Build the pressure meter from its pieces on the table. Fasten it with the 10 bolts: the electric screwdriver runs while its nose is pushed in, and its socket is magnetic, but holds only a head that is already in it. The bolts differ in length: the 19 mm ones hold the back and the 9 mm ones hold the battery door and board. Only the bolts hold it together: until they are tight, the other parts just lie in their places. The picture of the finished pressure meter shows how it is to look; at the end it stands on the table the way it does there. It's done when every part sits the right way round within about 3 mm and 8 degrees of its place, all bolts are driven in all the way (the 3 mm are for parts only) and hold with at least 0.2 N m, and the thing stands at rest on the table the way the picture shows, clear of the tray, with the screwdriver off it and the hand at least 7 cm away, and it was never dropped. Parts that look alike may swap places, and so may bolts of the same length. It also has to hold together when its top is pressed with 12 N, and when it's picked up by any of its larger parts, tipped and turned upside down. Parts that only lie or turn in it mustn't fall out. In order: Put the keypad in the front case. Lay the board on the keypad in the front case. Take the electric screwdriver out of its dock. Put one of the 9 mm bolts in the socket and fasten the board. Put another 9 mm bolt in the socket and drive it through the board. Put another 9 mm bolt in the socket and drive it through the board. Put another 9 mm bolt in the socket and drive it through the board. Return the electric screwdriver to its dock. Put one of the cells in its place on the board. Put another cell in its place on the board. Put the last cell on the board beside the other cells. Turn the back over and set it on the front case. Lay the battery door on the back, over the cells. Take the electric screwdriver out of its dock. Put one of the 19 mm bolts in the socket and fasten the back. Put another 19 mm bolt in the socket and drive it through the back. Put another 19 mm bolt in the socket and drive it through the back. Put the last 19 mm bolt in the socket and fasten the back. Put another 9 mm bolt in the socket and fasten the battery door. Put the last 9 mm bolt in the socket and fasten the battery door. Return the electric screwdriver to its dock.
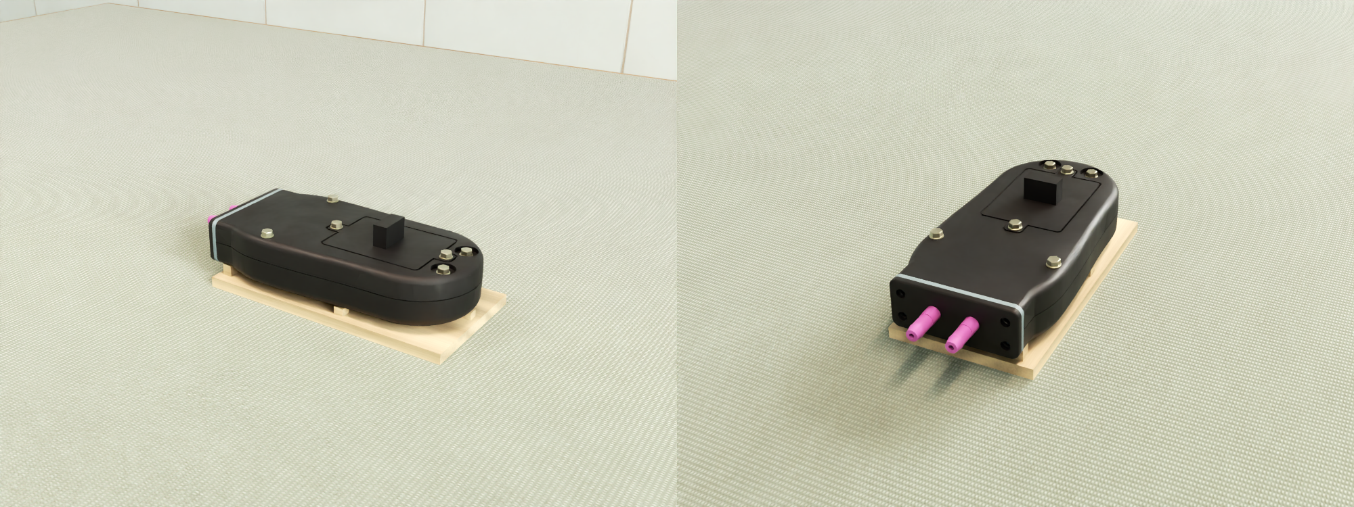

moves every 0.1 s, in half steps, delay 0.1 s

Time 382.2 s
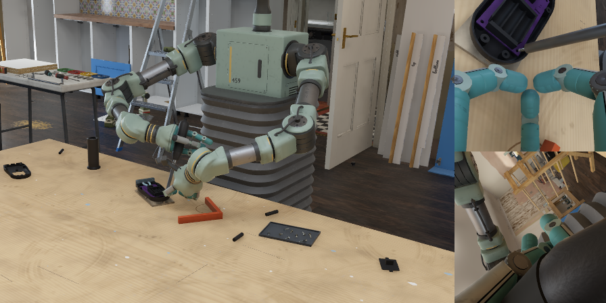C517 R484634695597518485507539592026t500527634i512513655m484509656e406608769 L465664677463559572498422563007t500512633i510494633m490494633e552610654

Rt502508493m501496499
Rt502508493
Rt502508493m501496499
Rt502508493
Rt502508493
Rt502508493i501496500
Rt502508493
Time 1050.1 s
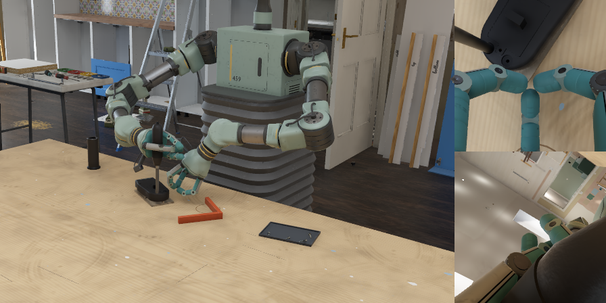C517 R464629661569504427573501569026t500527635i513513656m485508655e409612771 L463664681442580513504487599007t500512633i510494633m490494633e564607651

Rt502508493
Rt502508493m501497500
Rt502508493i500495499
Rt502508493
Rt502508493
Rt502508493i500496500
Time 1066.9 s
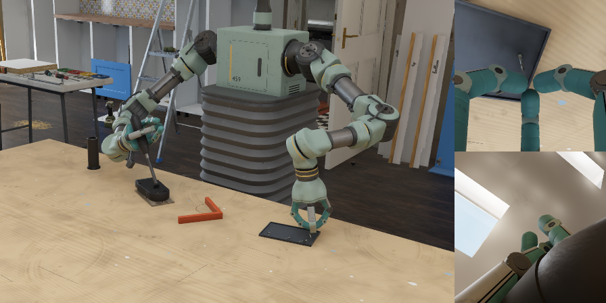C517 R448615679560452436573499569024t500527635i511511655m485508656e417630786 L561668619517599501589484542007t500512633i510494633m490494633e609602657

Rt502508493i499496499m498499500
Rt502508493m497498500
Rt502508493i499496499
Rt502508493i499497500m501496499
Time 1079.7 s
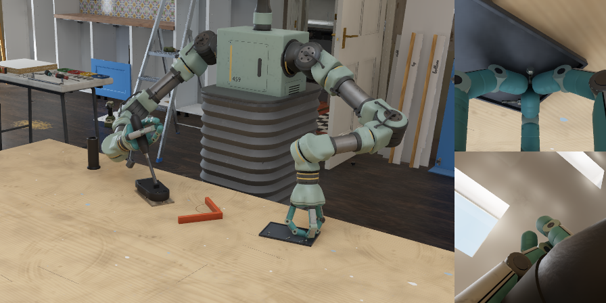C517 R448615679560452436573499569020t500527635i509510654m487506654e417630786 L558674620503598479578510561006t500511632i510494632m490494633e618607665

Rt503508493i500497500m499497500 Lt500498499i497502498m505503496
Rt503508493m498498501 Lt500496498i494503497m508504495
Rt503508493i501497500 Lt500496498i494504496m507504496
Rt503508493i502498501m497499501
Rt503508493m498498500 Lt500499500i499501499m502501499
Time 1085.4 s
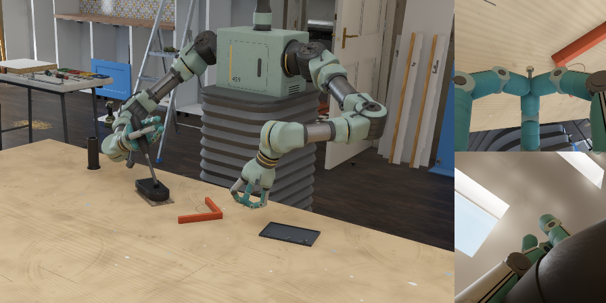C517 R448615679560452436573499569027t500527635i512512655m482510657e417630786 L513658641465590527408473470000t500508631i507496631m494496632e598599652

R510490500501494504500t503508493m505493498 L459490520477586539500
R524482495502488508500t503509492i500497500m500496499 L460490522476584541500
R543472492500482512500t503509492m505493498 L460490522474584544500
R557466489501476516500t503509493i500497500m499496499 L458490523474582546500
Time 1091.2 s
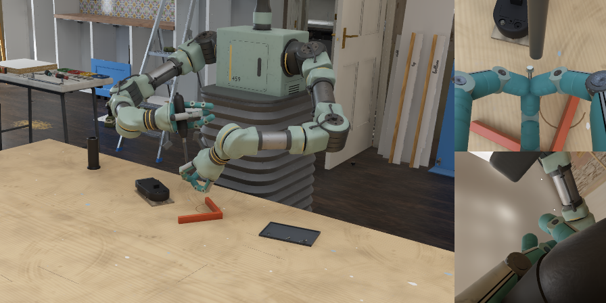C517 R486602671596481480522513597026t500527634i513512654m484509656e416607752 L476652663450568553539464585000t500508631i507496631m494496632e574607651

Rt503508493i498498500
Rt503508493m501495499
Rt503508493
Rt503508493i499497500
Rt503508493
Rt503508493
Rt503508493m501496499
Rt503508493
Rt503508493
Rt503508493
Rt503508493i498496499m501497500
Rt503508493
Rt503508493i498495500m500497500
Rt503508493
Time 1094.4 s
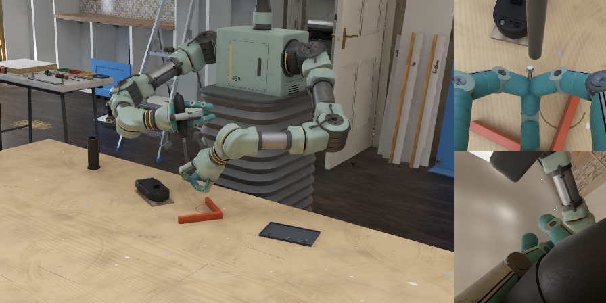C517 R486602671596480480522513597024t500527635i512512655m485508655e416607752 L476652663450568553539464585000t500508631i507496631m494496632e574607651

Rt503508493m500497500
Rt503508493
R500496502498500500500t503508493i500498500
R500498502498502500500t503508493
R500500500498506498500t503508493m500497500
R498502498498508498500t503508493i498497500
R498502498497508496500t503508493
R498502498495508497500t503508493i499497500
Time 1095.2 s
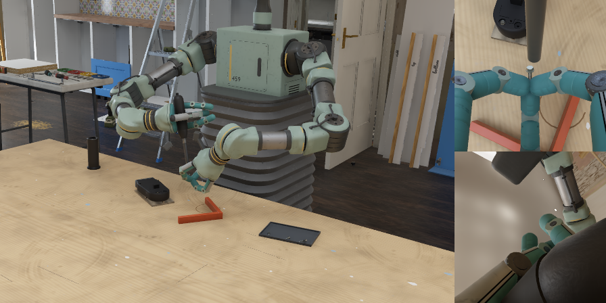C517 R486602670595479478525514596026t500527635i513513656m484508656e417608752 L476652663450568553539464585000t500508631i507496631m494496632e574607651

R500502498495508497500t503508493 L501496504
R500502498496510499500t503508493
R500502498498510498500t503508493i498496499
R498502500t503508493
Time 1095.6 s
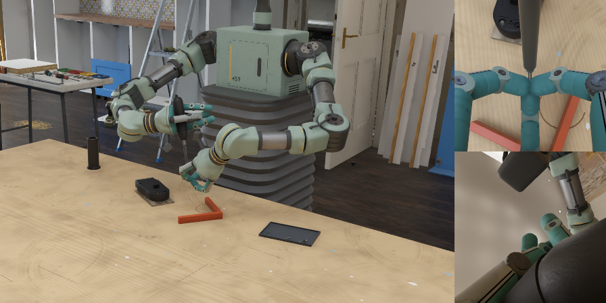C517 R485603669594477474530515594027t500527635i513513656m484509656e417611754 L476651663450568553539464585000t500508631i507496631m494496632e574607651

R500502502t503508493i500496500 L500498502
R500500502t503508493i499496499
R503500504t503508493i499496499m502496499 L500496502
R503500504t503508493i500496500
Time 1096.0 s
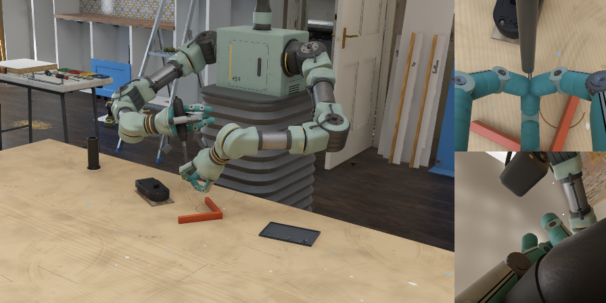C517 R485604669593476472532515593026t500527635i513513656m484509656e417612754 L476652663450568553539464585000t500508631i507496631m494496632e574607651

R501500504t503508493i499496499
R501500504t503508493m501496499
R499500504t503508493i499496499
R499500504t503508493i500496500
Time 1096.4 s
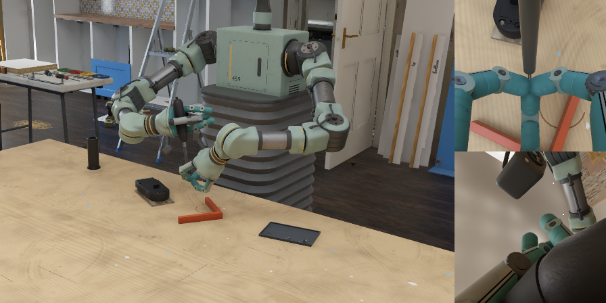C517 R485604669593476472532515593024t500527635i512512655m486508655e417612755 L476651663450568553539464585000t500508631i507496631m494496632e574607651

R499500504t503508493i499496500
Rt503508493i499496500
R497498507498500498500t503508493m499497500
R489498516490500492500t503508493
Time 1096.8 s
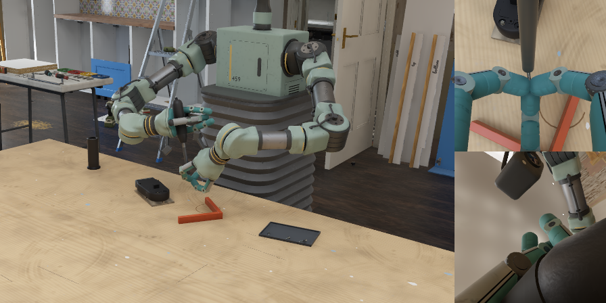C517 R485605669593476472532515593025t500527635i513513656m486508655e417612755 L476651663450568553539464585000t500508631i507495631m494496632e574607651

R477498529483500485500t503508493
R468500537477500478500t503508493
R463502540473500475500t503508493i498495499 Lm504502498
R465504539472498473500t503508493
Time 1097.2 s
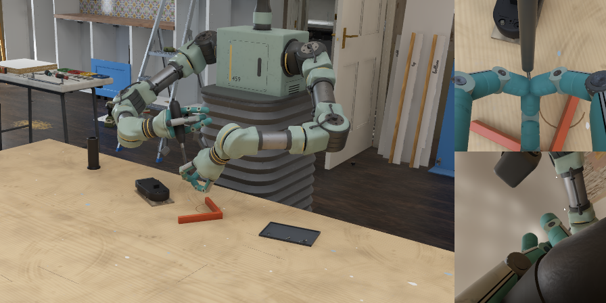C517 R481605673590465475534521592026t500527635i513513656m485508655e419618758 L476651663450568553539464585000t500508631i507495631m494496632e574607651

R467506537475498474500t503508493i499496499m500496499
R472506534477498476500t503508493i500497499
R477504529480500481500t503508493
R485498517488500490500t503508493m501496499 Lt500498499
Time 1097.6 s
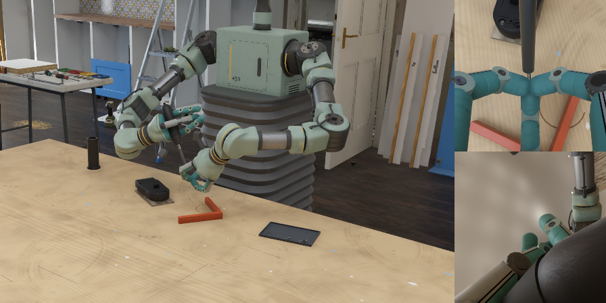C517 R476606678585450481537528589025t500527635i512512655m485507655e423624760 L476651663450568553539464585000t500508631i507495631m494496632e574607651

R495492507498500498500t503508493i499496499m501495499
R502484500505500505500t503508493i500497500m502495499
R506480497508500509500t503508493
R504472501508500511500t503508493 Li496502498
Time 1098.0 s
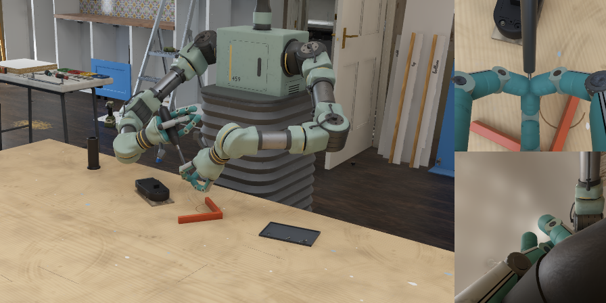C517 R475605679584449481537529588023t500527635i512512655m487506654e422623760 L476651663450568553539464585000t500508631i507496632m494497632e574607651

R503470504508500511500t503508493i499496499m500497500
R501474506t503508493i499496500m499497500
Rt503508493m498498501 L501500504t500497499m504502497
R501490504t503508493m498498501 Lt500497498i495503497m505503496
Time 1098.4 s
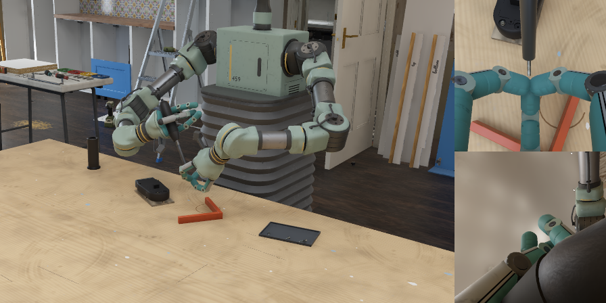C517 R476602679586454479536527590024t500527635i512512655m486507655e419621761 L476651663450568553539464585000t500507631i507496632m494497632e574607651

R500498502t503508493i499497499m499498500 L500496502t500496498i494503496m506503496
Rt503508493i500497500m499498500 Lt500496497i493504495m507504495
Rt503508493i500497499m502495499 Lt500495497
Rt503508493 Li493504495m508504494
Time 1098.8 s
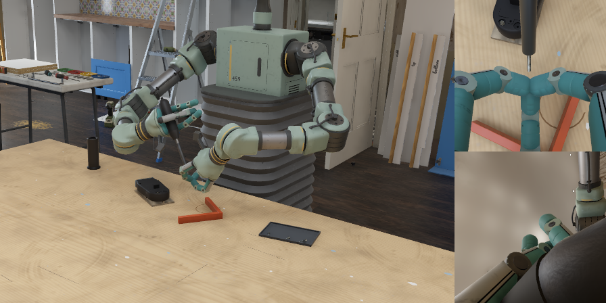C517 R475602679586454479536526590029t500527635i514513656m482510657e419621761 L476651663450568553539464585000t500507631i506497631m494497632e574607651

Rt503508493i499497499m501495499
Rt503508493i499497500m499496500
Rt503508493i498496499m500496499
Rt503508493i499497500m502494498
Rt503508493m503494498
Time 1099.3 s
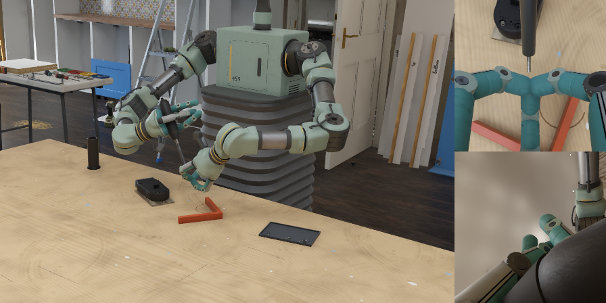C517 R475602679586454479536526590025t500527635i512512655m485508655e419621761 L476651663450568553539464585000t500506631i506497631m494497632e574607651

Rt503508493
Rt503508493m502495499
Rt503508493i500496499
Rt503508493
Rt503508493
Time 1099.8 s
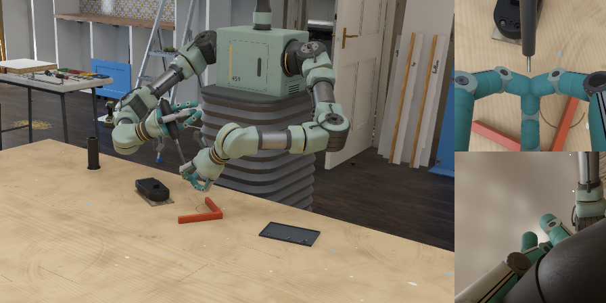C517 R475602679586454479536526590023t500527635i512512655m487507654e419621761 L476651663450568553539464585000t500506631i506497631m494497632e574607651

Rt503508493i500496500m499497500
Rt503508493i500497500
Rt503508493i499496500m499497500
Rt503508493i500497500m499497500
Rt503508493m498497500
Rt503508493
Rt503508493
Rt503508493
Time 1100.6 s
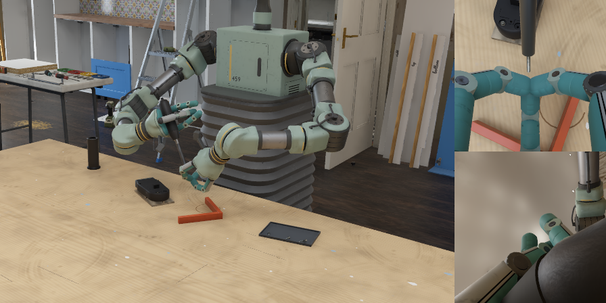C517 R475602679586454479536526590026t500527635i513512656m484508655e419621761 L476651663450568553539464585000t500506631i506497631m494497632e574607651

Rt503508493
Rt503508493
Rt503508493i499497499
Rt503508493m500497500
Rt503508493
Rt503508493i499497500
Rt503508493i499496500m501496499
Rt503508493i499496500
Rt503508493i500497500m501496499
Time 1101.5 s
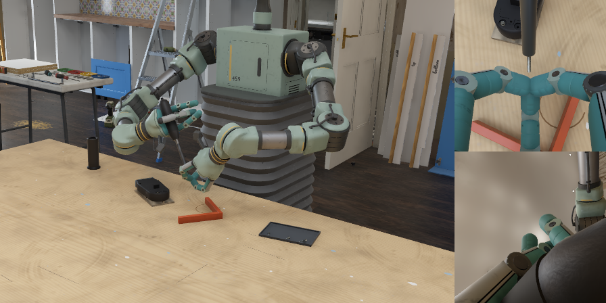C517 R475602679586454479536526590025t500527635i512512656m485508655e419621761 L476651663450568553539464585000t500506631i506497631m494497632e574607651

Rt503508493
Rt503508493i500497500
Rt503508493i500497500
Rt503508493i501497500
Rt503508493
Rt503508493i499496499
Rt503508493i500496499
Rt503508493i499496499
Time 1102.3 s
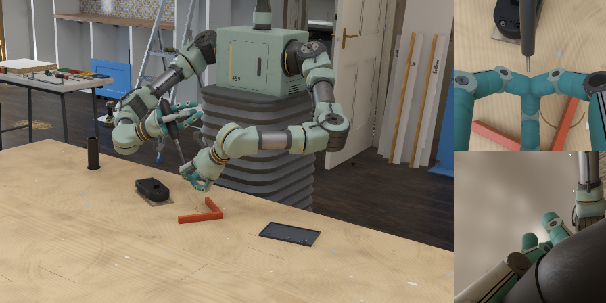C517 R475602679586454479536526590026t500527635i514513656m485508655e419621761 L476651663450568553539464585000t500506631i506497631m494497632e574607651

Rt503508493i498495498
Rt503508493
R501492504t503508493i497495498
R494480509t503508493m499497500
R487470519498500502500t503508493 L502498500m507504495
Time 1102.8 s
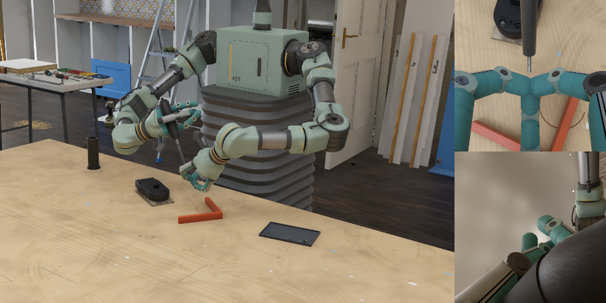C517 R475601679586454479536526590023t500527635i510510653m485508655e419621761 L476651663450568553539464585000t500506631i506497631m494497632e574607651

R479474531500502510500t503508493i500497500 L508496490t500499499i496501498m504502497
R476490543500502520500t503508493 L503498485t500503500i501499500m498499499
R472512554502504532500t503508493 L478504494501500496500t500506501i504497501m495497500
R470530565502506542500t503508493 L449510508503500493500m496497500
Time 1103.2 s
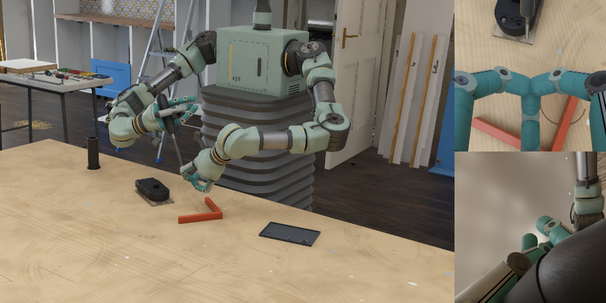C517 R472600684589461478535529589024t500527635i510510654m484508656e414617767 L477651661450568553539464585001t500509632i508496631m492496632e574607650

R467540572501508549500t503508493i500497501m501496500 L421514522505500493500m497498501
R464548574502508553500t503508493 L410516528504498491500m499499501
R464548574502508553500t503508493i500497500 L405518533504498491500
R466552574504506552500t503508493i502498500m501496499 L405518533504498491500
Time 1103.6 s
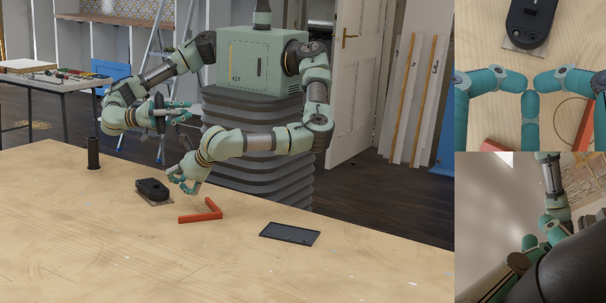C517 R467608694595484474530536588026t500527635i511511655m482510657e405610780 L464654665453569555537459583008t500512632i510494632m490494632e560608652

R469558569503506548500t503508493m502494499 L404518531505498493500
R475564560502506542500t503508493 L404518531505498493500
R483564540502504530500t503508493i501498500m503494499 L404520531505498493500
R494562522t503508493m502494499 L406522531503498493500
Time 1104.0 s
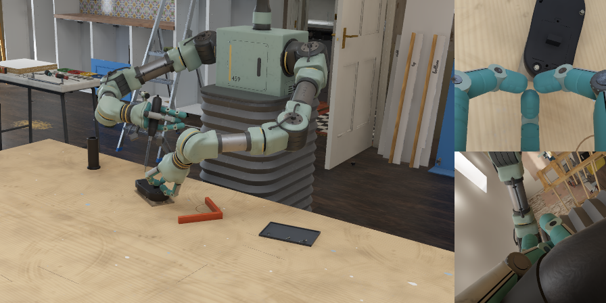C517 R462618704595506470525541588027t500527635i513513655m483509656e401605791 L449658669455569557535455582008t500512632i510494632m490494633e543608656

R500552510t503508493 L414522531503500493500
R503540504t503508493i500497500 L425522531503500493500
R502524502t503508493 L441520534
Rt503508493i499497500 L456520533
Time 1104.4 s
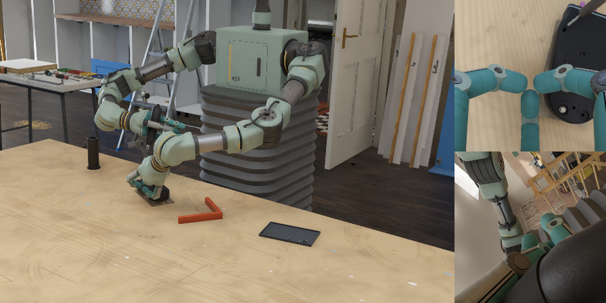C517 R462626705595509470524541588028t500527635i514513656m483509656e401607792 L435662675458570558533452581008t500512632i510494632m490494633e527607663

Rt503508493m501494498 L470520532
Rt503508493 L479518529
Rt503508493m502494498 L488510521
Rt503508493i499496500m502494498 L496504513
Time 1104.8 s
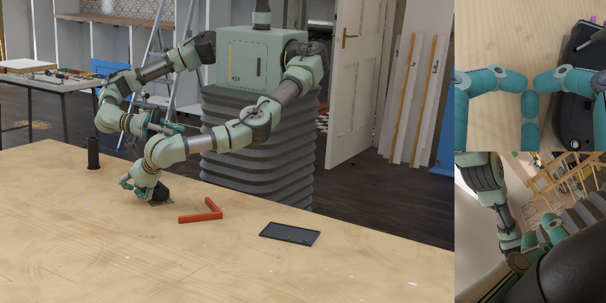C517 R462626705595509470524541588027t500527635i514514656m485508656e402607792 L432665678458570558533452581008t500512632i510494632m490494633e522608667

Rt503508493m500495498
Rt503508493i500496500m500495498
Rt503508493i497494499m499496498
Rt503508493i496494499m498496498
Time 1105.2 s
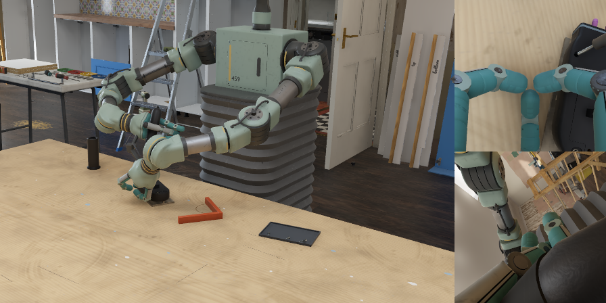C517 R462626705595509470524541588028t500527635i515514656m485508656e402607792 L431665679458570558533452582008t500512632i510494632m490494633e521608668

Rt503508493i497494499m497497498
Rt503508493m497497498
Rt503508493m494500500
Rt503508493i497494498m497498500
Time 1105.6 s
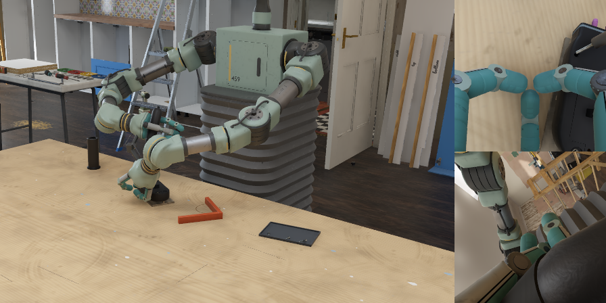C517 R462626705595509470524541588027t500527635i514514656m484507653e402607792 L431665679458570558533452582008t500512632i510494632m490494633e521609668

Rt503508493m492502502
Rt503508493m500498500
Rt503508493m501497500
Rt503508493i500495499
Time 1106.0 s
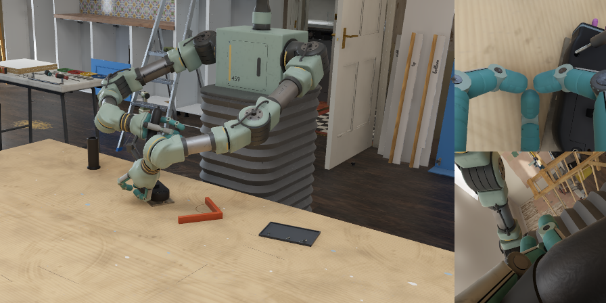C517 R462626705595509470524541588026t500527635i511512655m483508654e402607792 L431665679458570558533452582008t500512632i510494632m490494633e521609668

Rt503508493i500496498m502497500
Rt503508493i501496498
Rt503508493m502498500
Rt503508493i502497498m498499501
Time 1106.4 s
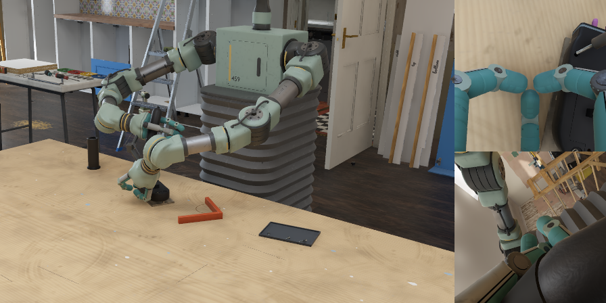C517 R462626705595509470524541588023t500527635i510510653m484508655e402607792 L431665679458570558533452582008t500512632i510494632m490494633e521609668

Rt503508493i504498500m501497500
Rt503508493i506500501m500498500
Rt503508493i503499501
Rt503508493i506502502m503496499
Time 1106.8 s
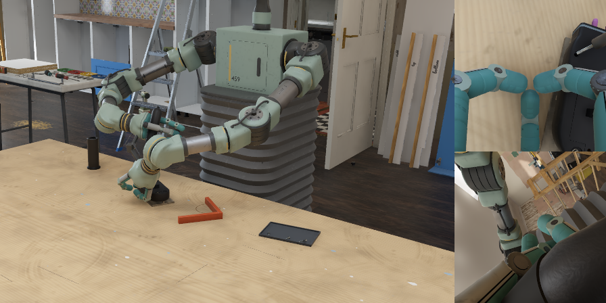C517 R462626705595509470524541588027t500527635i515512654m485509655e402607792 L431665679458570558533452582008t500512632i510494632m490494633e521609668

Rt503508493i500498501
Rt503508493i505501501
Rt503508493i497497500m503495499
Rt503508493
Rt503508493
Rt503508493m501496500
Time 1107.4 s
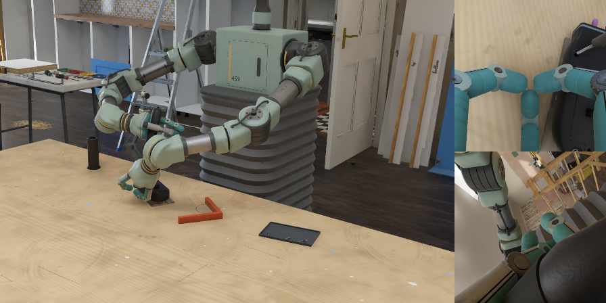C517 R462626705595509470524541588025t500527635i513512655m486508655e402607792 L431665679458570558533452582008t500512632i510494632m490494633e521609668

Rt503508493i497496499
Rt503508493m501496500
Rt503508493
Rt503508493m505494498
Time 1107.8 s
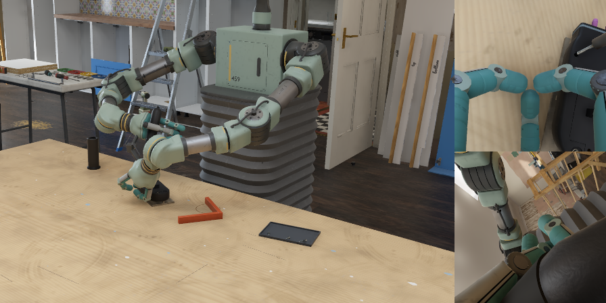C517 R462626705595509470524541588026t500527635i511511655m482510656e402607792 L431665679458570558533452582008t500512632i510494632m490494633e521609668

Rt503508493m507492497
Rt503508493m508492497
Rt503508493m501495499
Rt503508493m498496499
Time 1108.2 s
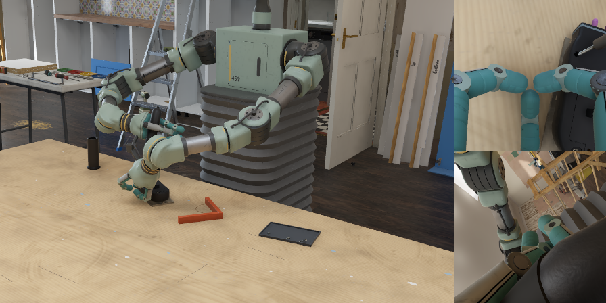C517 R462626705595509470524541588022t500527635i511512655m488508655e402607792 L431665679458570558533452582008t500512632i510494632m490494633e521609668

Rt503508493
Rt503508493m497496499
Rt503508493m497496499
Rt503508493i500497500m497496499
Rt503508493m497496498
Rt503508493m496496498
Rt503508493i501497500
Rt503508493
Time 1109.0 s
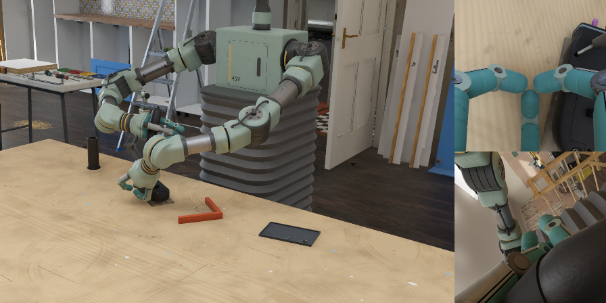C517 R462626705595509470524541588023t500527635i512512655m487506654e402607792 L431665679458570558533452582008t500512632i510494632m490494633e521609668

Rt503508493m493500501
Rt503508493m497499500
Rt503508493m493502501
Rt503508493m500498500
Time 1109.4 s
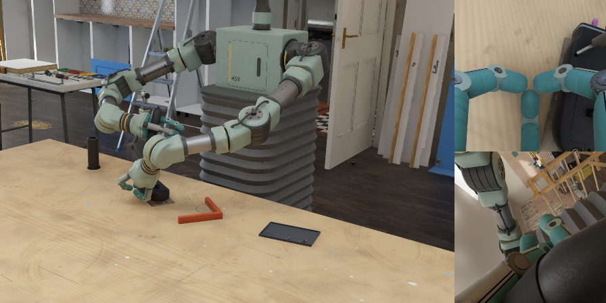C517 R462626705595509470524541588026t500527635i512512655m483507654e402607792 L431665679458570558533452582008t500512632i510494632m490494633e521609668

Rt503508493m501497500
Rt503508493m503497500
Rt503508493m502497500
Rt503508493m502498500
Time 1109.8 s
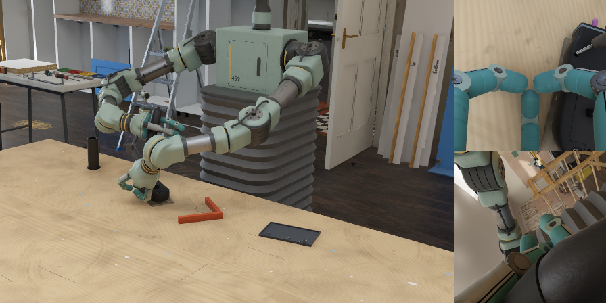C517 R462626705595509470524541588026t500527635i513512655m484508655e402607792 L431665679458570558533452582008t500512632i510494632m490494633e521609668

Rt503508493m498499501
Rt503508493m499499501
Rt503508493i500497500m500498500
Rt503508493m503496499
Rt503508493m504496499
Rt503508493m504496499
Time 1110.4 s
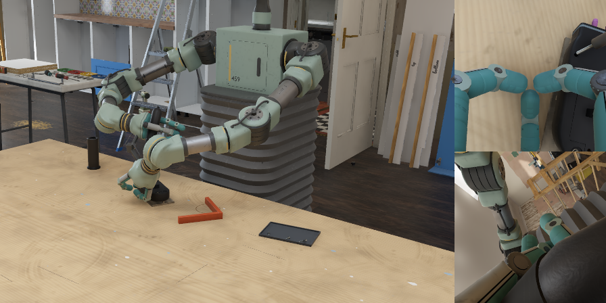C517 R462626705595509470524541588027t500527635i514513656m484509656e402607792 L431665679458570558533452582008t500512632i510494632m490494633e521609668

Rt503508493
Rt503508493m503495499
Rt503508493m503495499
Rt503508493
Rt503508493i498496500
Rt503508493
Rt503508493
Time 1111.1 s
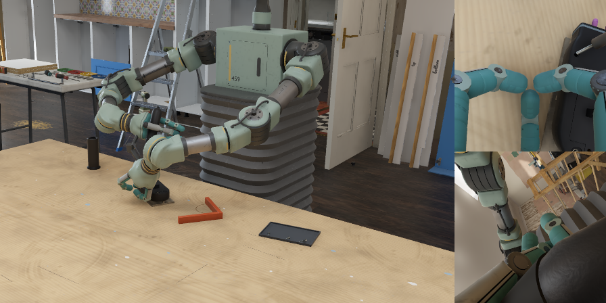C517 R462626705595509470524541588026t500527635i514513656m485508655e402607792 L431665679458570558533452582008t500512632i510494632m490494633e521609668

Rt503508493
Rt503508493i497495499
Rt503508493i496495499m502495499
Rt503508493
Rt503508493i496494498
Rt503508493i494493498
Rt503508493i496494498
Rt503508493i500497499
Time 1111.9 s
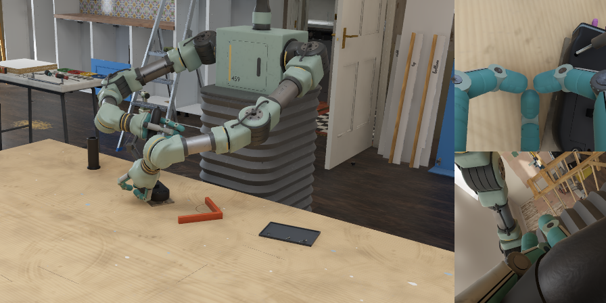C517 R462626705595509470524541588024t500527635i511511655m485508655e402607792 L431665679458570558533452582008t500512632i510494632m490494633e521609668

Rt503508493
Rt503508493i502498500
Rt503508493
Rt503508493
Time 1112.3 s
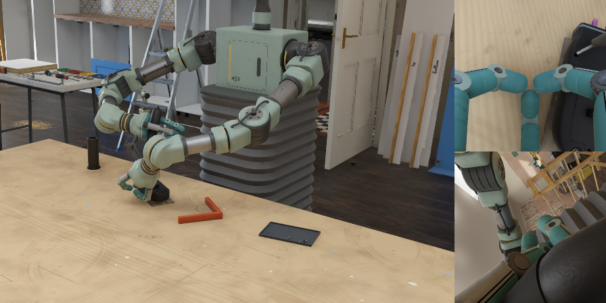C517 R462626705595509470524541588024t500527635i511512655m485508655e402607792 L431665679458570558533452582008t500512632i510494632m490494633e521609668

Rt503508493
Rt503508493
Rt503508493
Rt503508493m501495499
Rt503508493
Rt503508493
Rt503508493i501497500
Rt503508493
Rt503508493
Rt503508493
Rt503508493m501496500
Rt503508493
Rt503508493m502496499
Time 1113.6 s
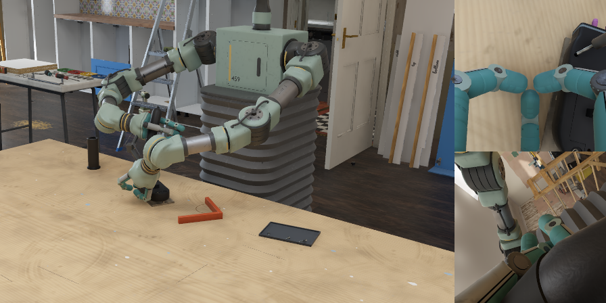C517 R462626705595509470524541588026t500527635i512512655m482509656e402607792 L431665679458570558533452582008t500512632i510494632m490494633e521609668

Rt503508493m505495498
Rt503508493i501497501m508493497
Rt503508493m502495499
Rt503508493i501497500m500495499
